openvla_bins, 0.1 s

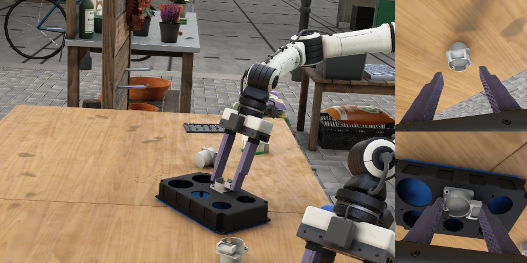R 67 118 1555, -33 94 4, 62 24 -75, 61. L 159 277 895, -36 91 -18, 80 21 -56, 63. Base. Camera 1363, 6 -96 -27

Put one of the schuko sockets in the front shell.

128 128 128 128 128 128 146 128 128 128 128 128 128 126 128 128 128
